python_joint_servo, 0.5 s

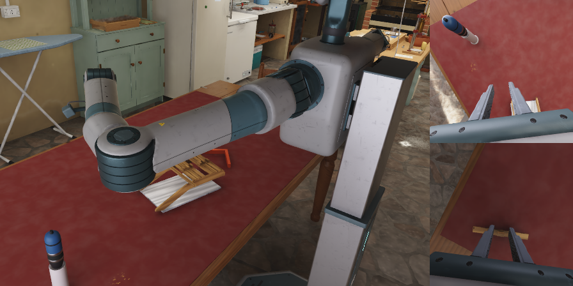R joints 62 93 -107 89 -87 46 -118, 311 -723 781, 0 0 -100, 92 39 0, 38. L joints 62 77 -58 117 86 -96 112, 472 468 1017, 0 1 -100, 96 -28 0, 39. Torso joints 772. Camera -262 1065 1594, 48 -75 -46, -82 -56 6
right.servo_j([1.088, 1.624, -1.864, 1.562, -1.525, 0.796, -2.058])
right.gripper.move(0.038)
left.servo_j([1.074, 1.340, -1.020, 2.050, 1.498, -1.682, 1.963])
left.gripper.move(0.039)
torso.move(0.772)

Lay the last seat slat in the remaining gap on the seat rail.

right.servo_j([1.087, 1.614, -1.861, 1.526, -1.499, 0.799, -2.093])
